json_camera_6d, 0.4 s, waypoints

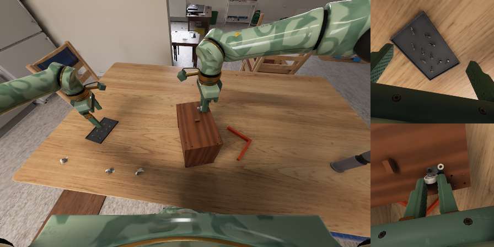R 73 -67 491, 0 59 81, -15 -80 58, 17. L -414 -36 590, 0 59 81, 38 75 -55, 108. Base. Head 0 54. Camera 564, 0 -59 -81
{"right": {"position": [0.073, -0.067, 0.491], "rotation": [-0.989, 0.117, -0.089, -0.148, -0.799, 0.583], "gripper": 0.017}, "left": {"position": [-0.414, -0.036, 0.590], "rotation": [0.925, -0.309, 0.221, 0.379, 0.747, -0.546], "gripper": 0.108}, "base": [0.000, 0.000, 0.000], "head": [0.000, 0.941]}

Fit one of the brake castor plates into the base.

{"right": {"position": [0.073, -0.086, 0.472], "rotation": [-1.000, -0.010, 0.003, 0.010, -0.807, 0.590], "gripper": 0.014}, "left": {"position": [-0.413, -0.036, 0.590], "rotation": [0.925, -0.308, 0.221, 0.379, 0.748, -0.545], "gripper": 0.108}, "base": [0.000, 0.000, 0.000], "head": [0.000, 0.939]}
